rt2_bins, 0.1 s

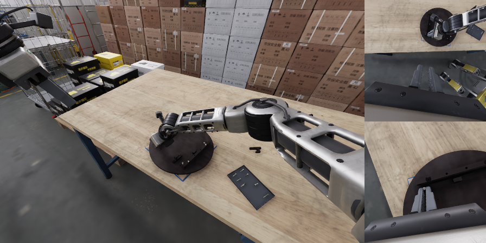R 587 -14 36, 40 27 -88, 51 -86 -3, 6. L 477 185 370, 18 -29 -94, -85 -52 0, 16. Base. Head -13 40. Camera 123 -19 551, 75 -17 -64, -22 -97 0

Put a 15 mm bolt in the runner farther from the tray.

0 128 128 128 128 128 128 255 128 128 128 128 128 128 218 128 128 128 128 128
